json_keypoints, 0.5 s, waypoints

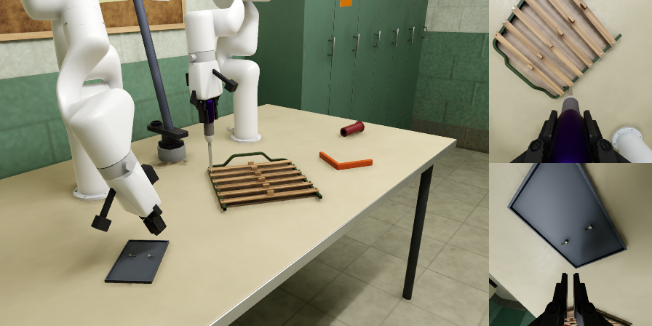R 452 -390 71, 13 34 -93, -99 0 -13, 8. L 261 -46 216, 6 2 -100, 18 -98 0, 36. Camera 1127 -812 512, -64 68 -37, 73 68 -2
{"right": {"points": [436.8, -431.7, 182.8, 465.6, -390.4, 73.0, 437.9, -390.3, 69.3]}, "left": {"points": [253.3, -48.3, 336.1, 265.9, -73.8, 216.3, 255.9, -19.0, 216.5]}}

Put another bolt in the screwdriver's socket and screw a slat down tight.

{"right": {"points": [447.5, -430.2, 179.9, 482.3, -418.4, 64.7, 460.2, -399.7, 63.6]}, "left": {"points": [253.3, -48.3, 337.2, 262.7, -56.3, 217.4, 259.1, -36.6, 217.5]}}
